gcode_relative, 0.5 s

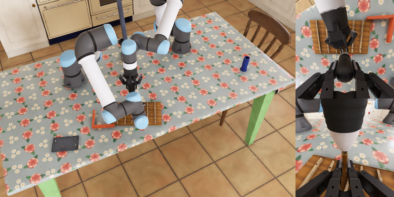R 465 -153 816, -89 18 -41, 20 98 0, 9. L 458 -152 952, 4 -2 -100, -42 -91 0, 35. Camera 1603 -565 2151, -62 28 -73, 42 91 -1

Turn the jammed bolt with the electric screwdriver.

T1 G91 G1 X0.0 Y0.0 Z0.0 A0.0 B0.0 C0.0 S0.0
T2 G91 G1 X0.0 Y0.0 Z0.0 A0.0 B0.0 C0.0 S25.3
